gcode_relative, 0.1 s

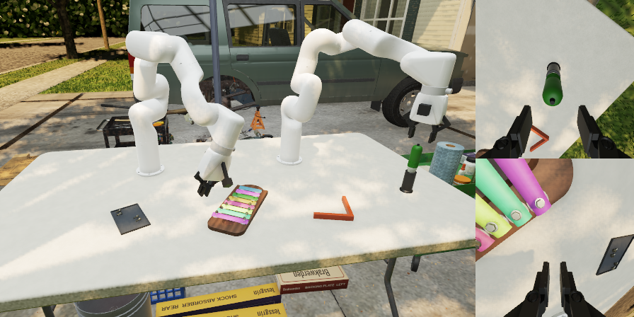R 409 -105 844, 2 -39 -92, 43 -83 36, 14. L 424 694 999, 0 0 -100, 87 50 0, 60. Camera 1308 -144 1360, -90 16 -41, 17 99 0

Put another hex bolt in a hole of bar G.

T1 G91 G1 X-0.5 Y-9.9 Z0.9 A-1.1 B-2.3 C-3.1 S13.9
